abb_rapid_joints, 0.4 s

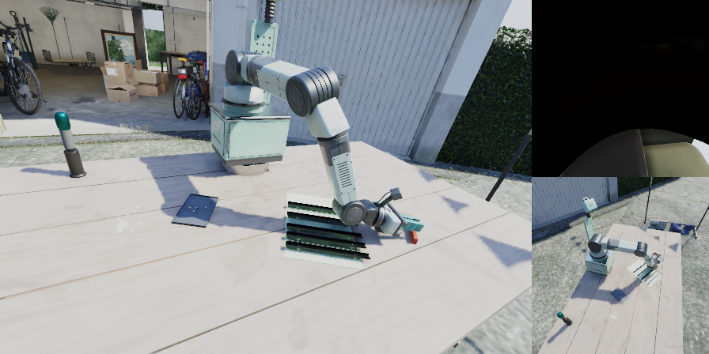R joints -3 86 19 78 111 55 8, 571 308 46, 38 91 -19, -92 38 0, 11. Camera 861 -373 451, -77 43 -47, 43 90 11
MoveAbsJ [-2.6,85.8,19.1,78.0,110.7,55.2,8.0], vmax, fine, tool0;
g_MoveTo 11.4;

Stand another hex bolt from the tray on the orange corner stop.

MoveAbsJ [1.7,77.2,18.2,86.9,108.0,51.3,18.9], vmax, fine, tool0;
g_MoveTo 15.4;
